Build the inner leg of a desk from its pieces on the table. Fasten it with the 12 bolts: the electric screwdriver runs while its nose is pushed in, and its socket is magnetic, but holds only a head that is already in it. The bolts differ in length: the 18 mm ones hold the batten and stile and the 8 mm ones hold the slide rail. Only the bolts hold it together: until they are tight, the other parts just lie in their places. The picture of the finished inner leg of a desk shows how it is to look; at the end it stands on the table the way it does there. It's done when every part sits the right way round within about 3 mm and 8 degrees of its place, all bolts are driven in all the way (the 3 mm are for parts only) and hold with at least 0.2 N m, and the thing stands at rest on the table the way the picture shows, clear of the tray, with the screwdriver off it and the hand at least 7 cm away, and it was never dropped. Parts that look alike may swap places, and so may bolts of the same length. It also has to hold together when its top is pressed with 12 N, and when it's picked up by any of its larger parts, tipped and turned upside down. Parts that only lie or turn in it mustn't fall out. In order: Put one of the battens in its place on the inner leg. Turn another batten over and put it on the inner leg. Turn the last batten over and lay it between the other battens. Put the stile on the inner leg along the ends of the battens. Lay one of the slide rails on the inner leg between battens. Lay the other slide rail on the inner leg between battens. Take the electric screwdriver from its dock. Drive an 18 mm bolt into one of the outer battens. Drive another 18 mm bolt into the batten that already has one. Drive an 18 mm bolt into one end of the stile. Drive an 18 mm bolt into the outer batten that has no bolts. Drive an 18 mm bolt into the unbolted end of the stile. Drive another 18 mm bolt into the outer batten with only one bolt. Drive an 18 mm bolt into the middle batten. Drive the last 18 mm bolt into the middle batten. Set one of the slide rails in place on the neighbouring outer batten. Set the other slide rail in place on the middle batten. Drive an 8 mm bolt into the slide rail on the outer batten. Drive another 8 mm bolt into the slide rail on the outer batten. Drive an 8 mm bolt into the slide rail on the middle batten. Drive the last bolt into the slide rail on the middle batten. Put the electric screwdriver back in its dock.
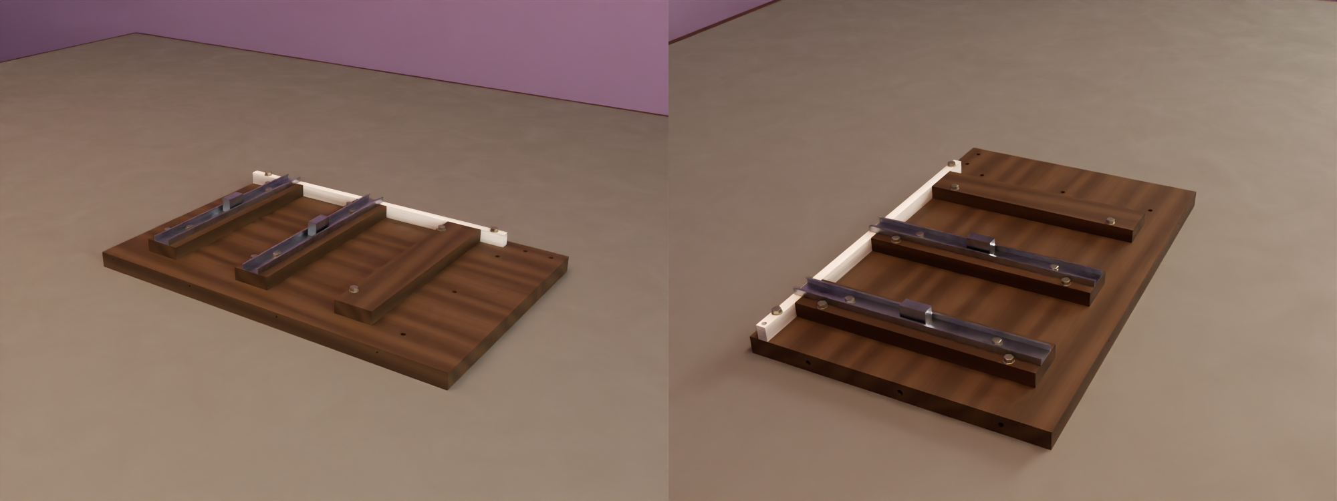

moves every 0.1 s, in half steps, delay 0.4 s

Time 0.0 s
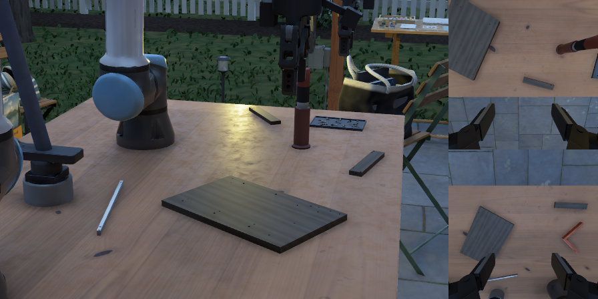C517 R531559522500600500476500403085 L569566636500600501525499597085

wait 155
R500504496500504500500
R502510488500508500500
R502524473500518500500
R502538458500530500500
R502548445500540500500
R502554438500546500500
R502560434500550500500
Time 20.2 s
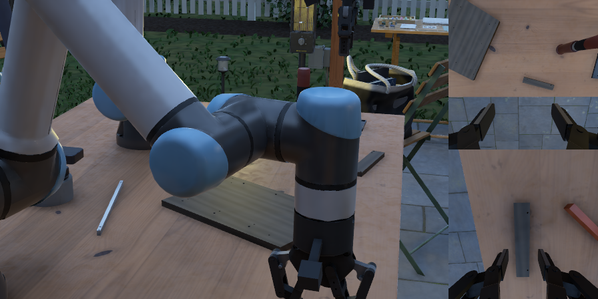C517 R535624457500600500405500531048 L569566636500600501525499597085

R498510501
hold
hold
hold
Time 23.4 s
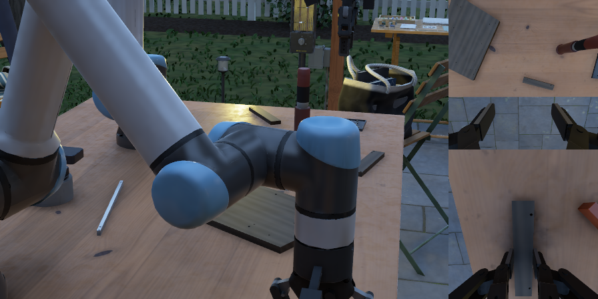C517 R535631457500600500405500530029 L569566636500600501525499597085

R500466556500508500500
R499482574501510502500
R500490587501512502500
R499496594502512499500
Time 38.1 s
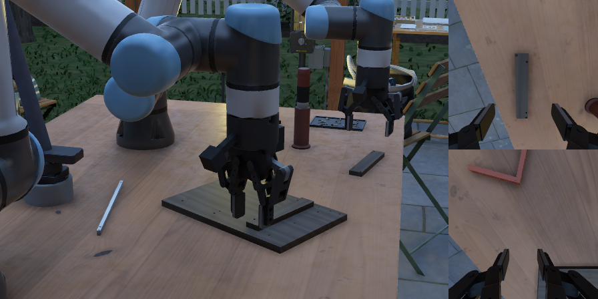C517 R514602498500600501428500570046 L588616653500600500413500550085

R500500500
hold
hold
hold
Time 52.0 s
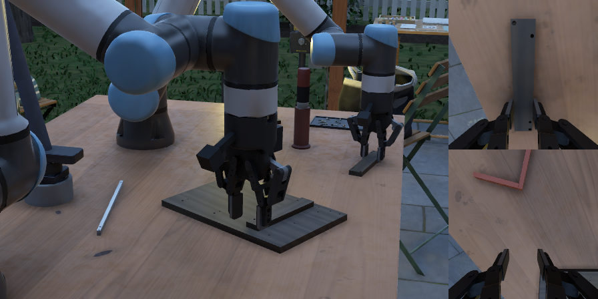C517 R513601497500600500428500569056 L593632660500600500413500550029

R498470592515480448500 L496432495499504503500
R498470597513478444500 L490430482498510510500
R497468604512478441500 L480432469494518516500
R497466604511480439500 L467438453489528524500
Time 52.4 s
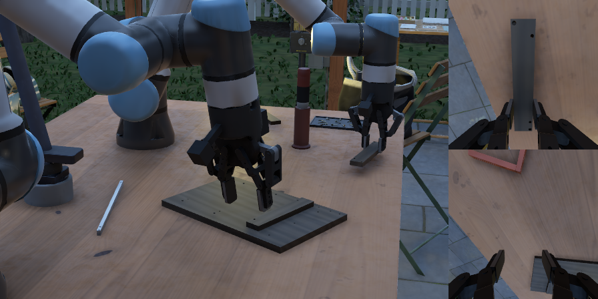C517 R513597506518598506424510564060 L593625660500600500413500550029

R493464605510482437500 L455440436483536531500
R493464605506484439500 L448446424478542535500
R493464605506484437500 L445448421473544538500
R493464605506486437500 L445452421470542537500
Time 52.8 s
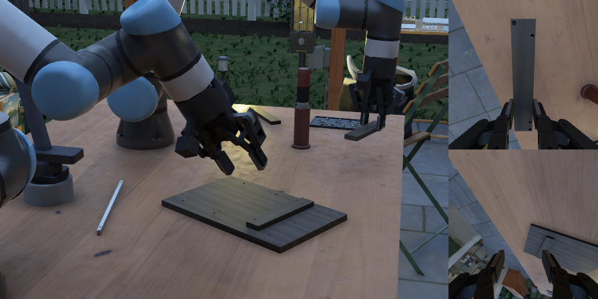C517 R512590528554582519425537554060 L590610655493600497419496558029

R493464605504488437500 L445452423467540536500
R497466604502490438500 L445450421463540535500
R502468595503494440500 L445452423458538535500
R514476579504496453500 L447458423454538535500
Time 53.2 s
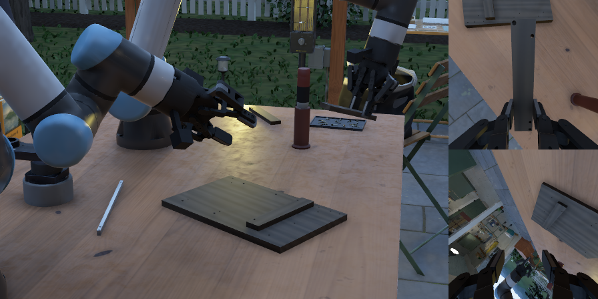C517 R510582550581550530442566548060 L579598639467594488443490581029

R525484563502496464500 L446466419450538535500
R535492542502498480500 L442474416445536534500
R536500524502500490500 L441480412440532537500
R527502512 L439486409435528536500
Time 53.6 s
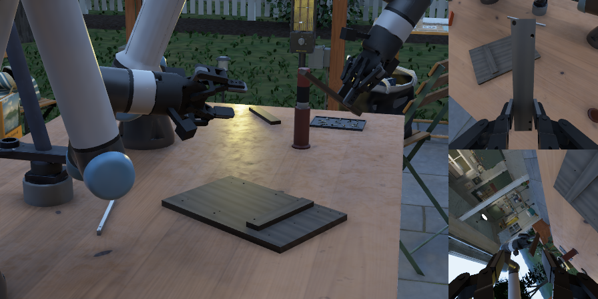C517 R509575571593513534471584546060 L567587623441578478470505595029

R513500505 L442488410432524534500
R504500500 L443488413431518532500
L447488416433514531500
L454490428442508527500
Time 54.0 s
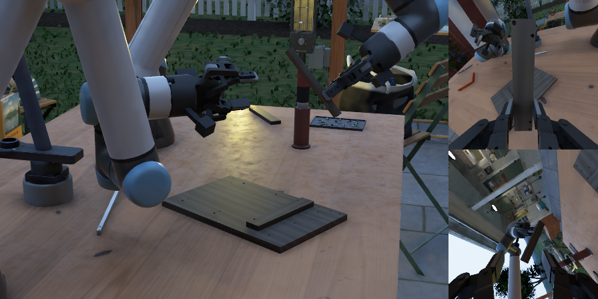C517 R516573579594501535482586547060 L555581604419550470491540591029

L463494440451504523500
L478496464470500515500
L488500481484500509500
L496500491493498505500
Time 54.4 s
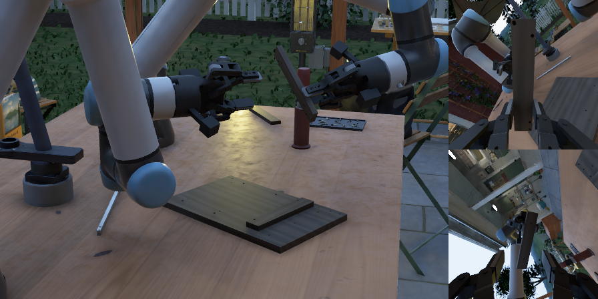C517 R517573579594500535482586547060 L543578586407516466490577563029

R501500502
hold
R500500500
hold
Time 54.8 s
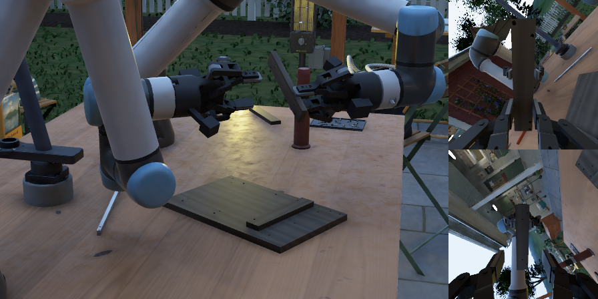C517 R517573579594500535482586547060 L538577579406500465483587547029

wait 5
R505500502
R513498505
R528498510
R540496513
R543496514
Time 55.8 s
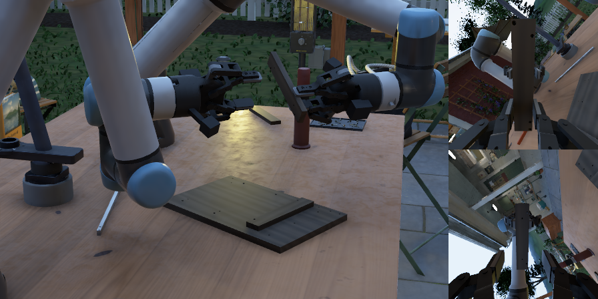C517 R517573579594500535482586547060 L538577579407499464482586547029

R536498513
R531502511
R528502510
R518500507
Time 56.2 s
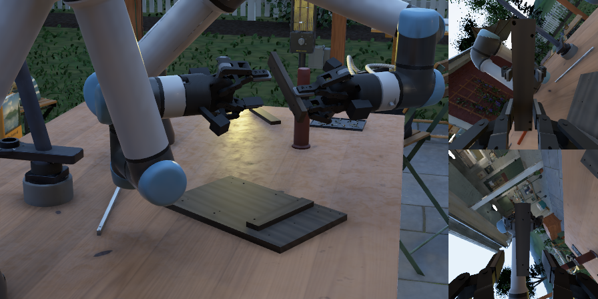C517 R523573581594500535482586547060 L538577579407499464482586547029

R511500504
R505500502
hold
R500500500500500500460
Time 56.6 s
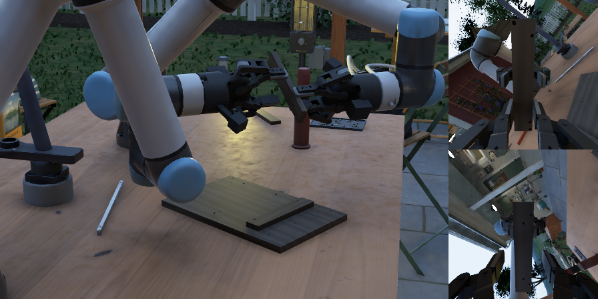C517 R530573584594500535482586547060 L538577579407499464482586547029

R500500500500500500460
R500500500500500500460
R500500500500500500483
hold
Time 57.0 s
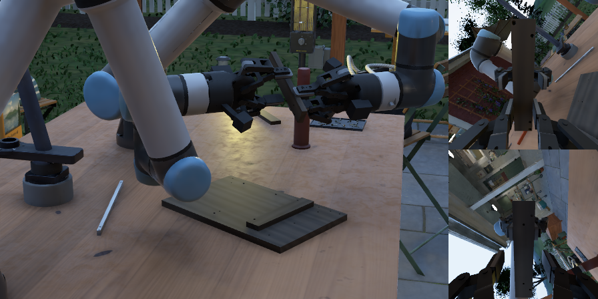C517 R532572584594500535482586547060 L538577579407499464482586547029

hold
hold
hold
hold
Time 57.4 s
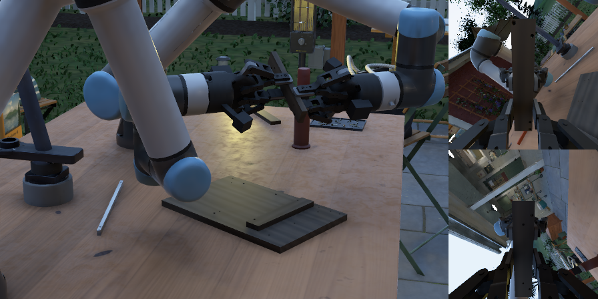C517 R532573584594500535482586547029 L538577579407499464482586547029

hold
L500500500500500500526
hold
hold
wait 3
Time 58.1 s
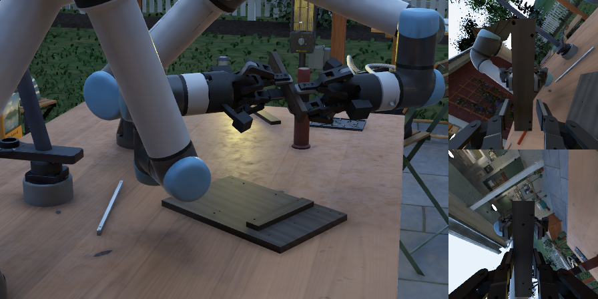C517 R532573584594500535482586547029 L538577579407499464482586547056

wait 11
R497500499 L503500501
L507500501
R492498497 L520502507
R484500494 L537502515
R478506494501500506500 L553502523499500498500
R472512497500500515500 L565504529500500496500
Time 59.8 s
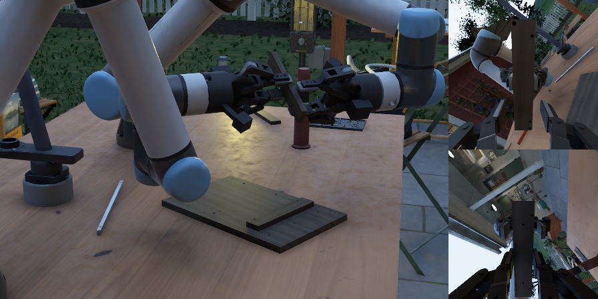C517 R531573584594500535482586547029 L539577579407499464482586547055

R471528504498500531500 L557512541506502484500
R473546509500502550500 L543520555513500470500
R473562514500506567500 L524524570518500451500
R474572515498510577500 L512534584523500436500
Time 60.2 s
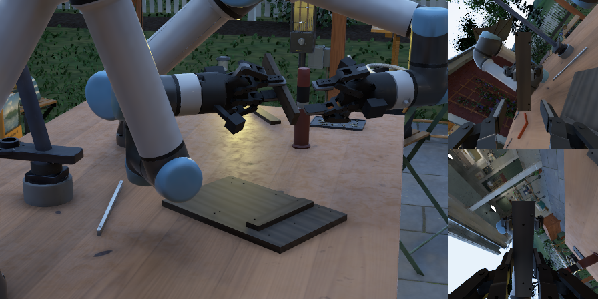C517 R528573583593503535479586547029 L548578583407501464483587547055

R475574517495514580500 L501536589526500428500
R473574518494518583500 L498538592529500425500
R470570515491520580500 L499538590530500422500
R466566517489522581500 L501538593531500419500
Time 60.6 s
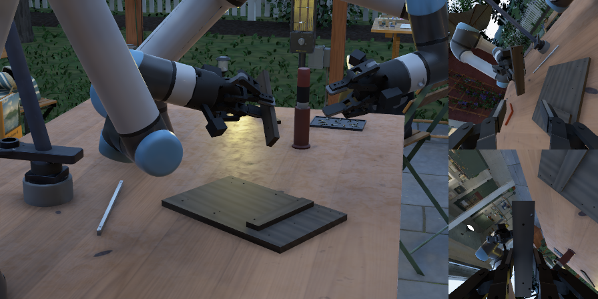C517 R522585586586538533450572549029 L556583596410528466505583556055

R466564517487524577500 L501538593530500422500
R468566516486524574500 L499536594530500422500
R465562515485522561500 L497532584527502430500
R462556514486518548500 L497526573524502440500
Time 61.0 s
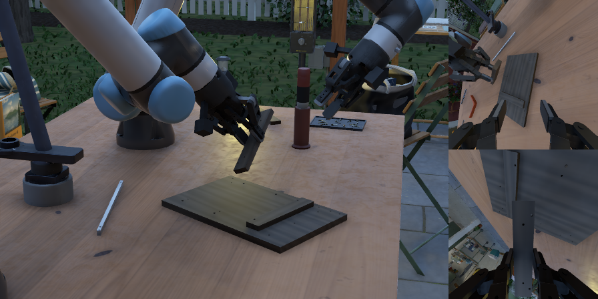C517 R517601589554582520425536555029 L556592616438575477543557570055

R465546515489512531500 L498518551517500458500
R470534515496506517500 L497508528511500474500
R479522511 L498504512
R490512507 L497502503502502495500
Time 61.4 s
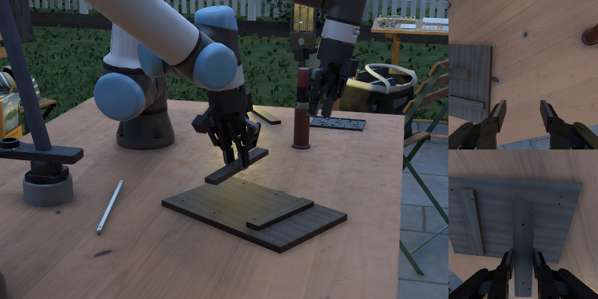C517 R510615593511599504425506566029 L556599635483598494562515577055

hold
hold
hold
hold
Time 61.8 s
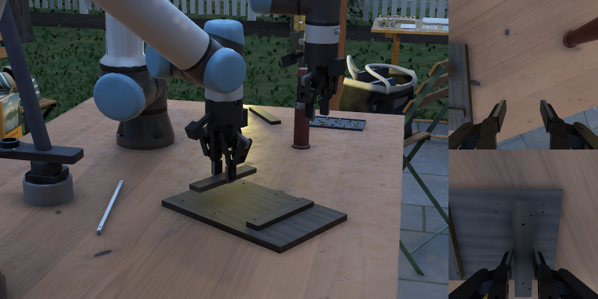C517 R504621596500600500428500569029 L556601641499600500563501578055

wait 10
R496502502
R492504506
R486510513
R482516519
R481522517
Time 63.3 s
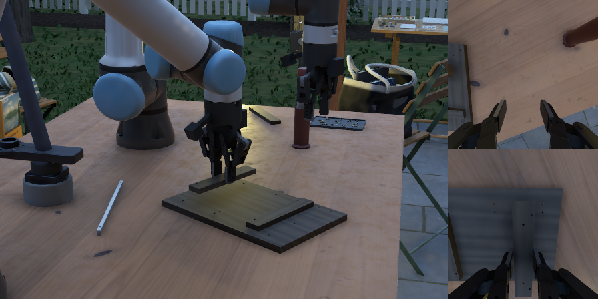C517 R504622596500600500428500569029 L556601641500600500563500577055

R487522510
R493516505
R498508501
R500504500
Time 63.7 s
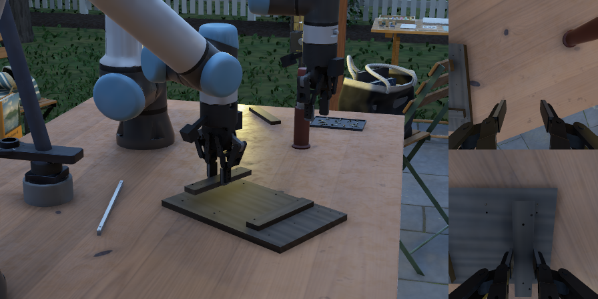C517 R501624598500600500428500569029 L556601640500600500564500577055

hold
hold
hold
hold
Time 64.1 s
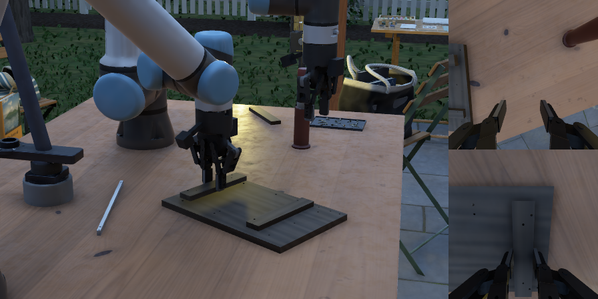C517 R499627600500600500428500569029 L556601640500600500564500577055

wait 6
R500502500
R501504502
R499504503
R498506501
R499508498
R499508498
